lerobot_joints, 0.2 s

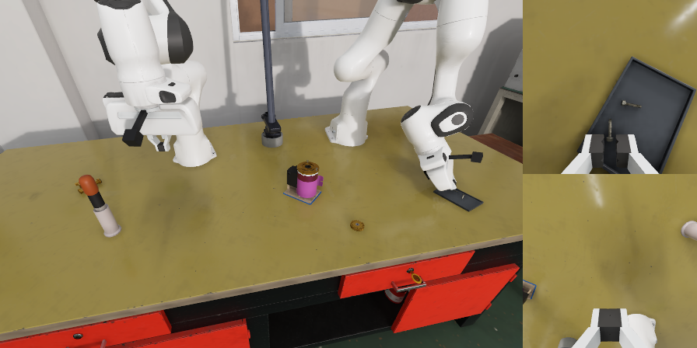R joints -129 24 130 141 -22 57 -148, 501 -367 291, 0 0 -100, -28 -96 0, 0. L joints -21 24 4 140 -135 28 -19, 499 509 30, 44 47 -76, 73 -68 0, 10. Camera 1067 -222 563, -82 12 -56, 18 98 -4
{"right_j1.pos": -129.2, "right_j2.pos": 24.0, "right_j3.pos": 130.2, "right_j4.pos": 141.2, "right_j5.pos": -21.8, "right_j6.pos": 56.6, "right_j7.pos": -148.1, "right_grip.pos": 0, "left_j1.pos": -21.4, "left_j2.pos": 24.0, "left_j3.pos": 3.8, "left_j4.pos": 140.1, "left_j5.pos": -134.8, "left_j6.pos": 28.4, "left_j7.pos": -19.0, "left_grip.pos": 13}

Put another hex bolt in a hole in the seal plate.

{"right_j1.pos": -129.2, "right_j2.pos": 24.0, "right_j3.pos": 130.2, "right_j4.pos": 141.2, "right_j5.pos": -21.8, "right_j6.pos": 56.6, "right_j7.pos": -148.1, "right_grip.pos": 1, "left_j1.pos": -22.0, "left_j2.pos": 25.9, "left_j3.pos": 4.2, "left_j4.pos": 139.0, "left_j5.pos": -137.9, "left_j6.pos": 29.4, "left_j7.pos": -17.2, "left_grip.pos": 13}
